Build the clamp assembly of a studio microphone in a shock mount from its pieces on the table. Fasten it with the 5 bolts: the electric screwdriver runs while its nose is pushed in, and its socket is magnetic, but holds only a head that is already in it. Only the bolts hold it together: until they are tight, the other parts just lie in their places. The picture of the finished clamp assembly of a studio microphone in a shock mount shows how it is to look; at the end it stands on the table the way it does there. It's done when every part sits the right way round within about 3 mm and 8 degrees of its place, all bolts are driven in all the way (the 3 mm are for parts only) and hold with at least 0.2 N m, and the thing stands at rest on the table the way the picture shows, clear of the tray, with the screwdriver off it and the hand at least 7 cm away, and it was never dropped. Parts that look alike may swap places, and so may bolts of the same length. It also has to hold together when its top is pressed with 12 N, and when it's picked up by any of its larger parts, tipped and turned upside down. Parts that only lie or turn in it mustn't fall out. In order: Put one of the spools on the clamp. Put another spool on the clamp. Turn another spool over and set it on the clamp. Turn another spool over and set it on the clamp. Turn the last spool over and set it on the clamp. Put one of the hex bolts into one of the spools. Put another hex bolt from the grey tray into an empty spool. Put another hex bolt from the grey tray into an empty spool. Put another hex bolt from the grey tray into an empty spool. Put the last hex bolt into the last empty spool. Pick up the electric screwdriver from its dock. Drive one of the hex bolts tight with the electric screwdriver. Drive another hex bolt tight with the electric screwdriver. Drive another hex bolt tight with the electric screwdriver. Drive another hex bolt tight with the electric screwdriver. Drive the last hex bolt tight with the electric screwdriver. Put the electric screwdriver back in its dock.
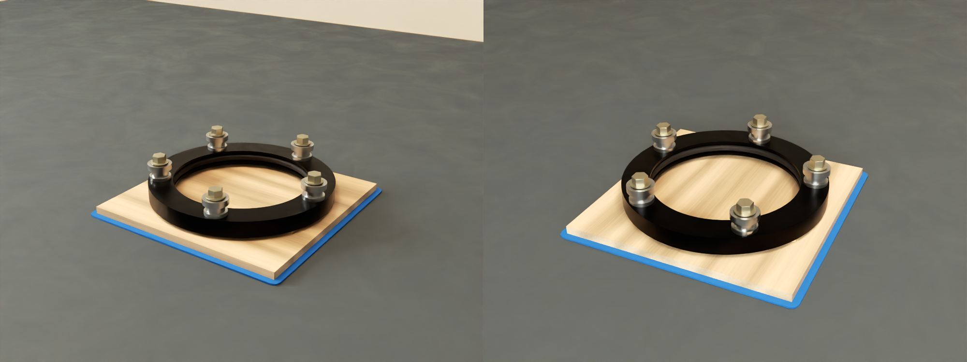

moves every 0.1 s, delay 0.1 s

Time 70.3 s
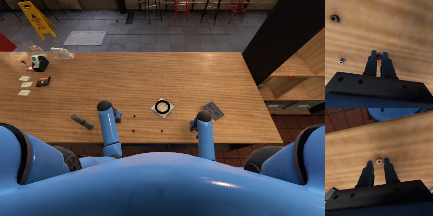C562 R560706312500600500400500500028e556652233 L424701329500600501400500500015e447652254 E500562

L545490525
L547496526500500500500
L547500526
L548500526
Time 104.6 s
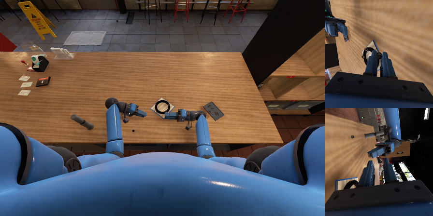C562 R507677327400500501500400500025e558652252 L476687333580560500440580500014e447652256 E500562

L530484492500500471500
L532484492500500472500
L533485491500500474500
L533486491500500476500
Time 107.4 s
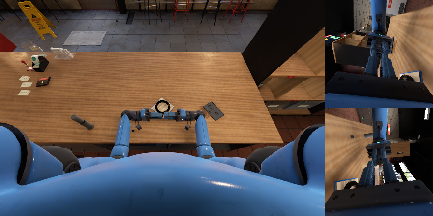C562 R505677327400500501500400500025e557652252 L503677327600500500500600500014e449652252 E500562

R495500500
hold
hold
R500499500500500500485
hold
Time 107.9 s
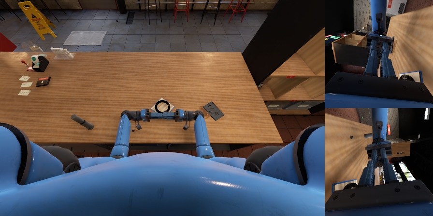C562 R504677327400500501500400500025e557652252 L503677327600500500500600500014e449652252 E500562

hold
hold
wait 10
L500499499500500500514
L500499499500500500513
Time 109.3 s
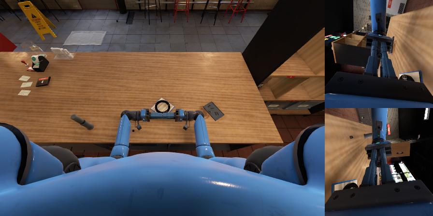C562 R503677327400500501500400500015e557652252 L503677327600500500500600500014e449652252 E500562

hold
L500500500
R500500500
R504501501500500499500 L496500500500500501500
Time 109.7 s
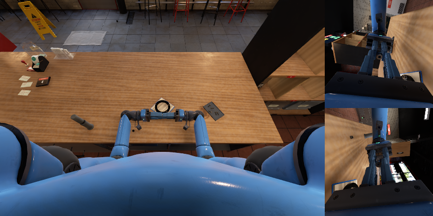C562 R503677327400500501500400500015e557652252 L503677327600500500500600500027e449652252 E500562

R509501503500500497500 L489501499500500503500
R510504512500500491500 L480504497500500509500
R508508523500500483500 L471506495500500516500
R504510529500499477500 L467509493500500522500
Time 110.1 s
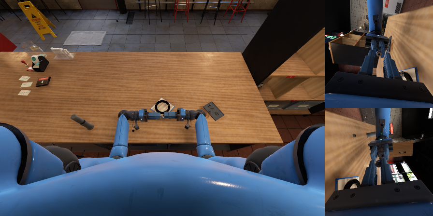C562 R507679331400510501490400500015e558652256 L496678327599510500490599500027e448652250 E500562

R500512531500500473500 L466511492500500526505
R499512530500500471500 L467513491500500528500
R498511528500500471500 L469513490500501529500
R498511527501500471500 L471512490500501529500
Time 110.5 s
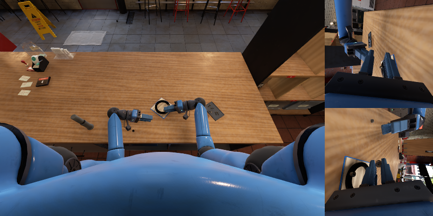C562 R507684344413549500451413500015e557650267 L482683323588547501453588500027e449652245 E500562

R499511527501500471500 L471512490500500528500
R499510527500501471500 L471512490500500528497
R498510526500501472500 L471512490500501529500
R497511527500500472500 L471513491500501529500
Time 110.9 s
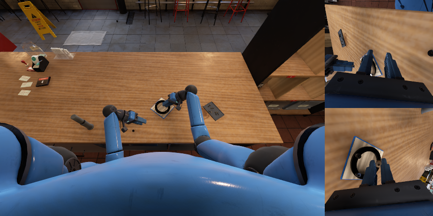C562 R506689356441581500419441500015e551645279 L469688319560580501420560500032e450652241 E500562

R498512528500500471500 L471514490500500529500
R498514528501500472500 L471517490500500528500
R497516527501500474500 L472520490500500526500
R498517522501500479500 L476521492500500522500
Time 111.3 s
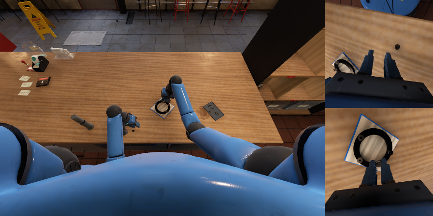C562 R505695369479598500402479500015e540635295 L456695314522598501402522500029e450652235 E500562

R499517516501500484500 L483522495500500517500
R500516508500500490500 L491520497500500511500
R500513503 L497516498
R500508500 L499509499500500501500
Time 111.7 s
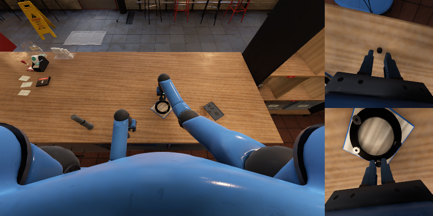C562 R504702375500600500400500500015e534628302 L450704312500600500400500500029e449651233 E500562

R500503499
hold
hold
hold
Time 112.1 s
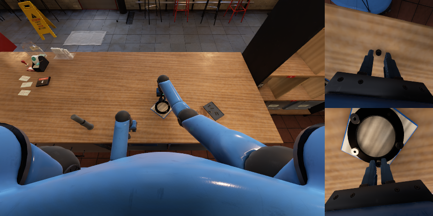C562 R504704374500600500400500500015e534628302 L449706312500600500400500500029e449651233 E500562

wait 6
R500500500
R500501500501500501500
R500503500
R500504500501500502500
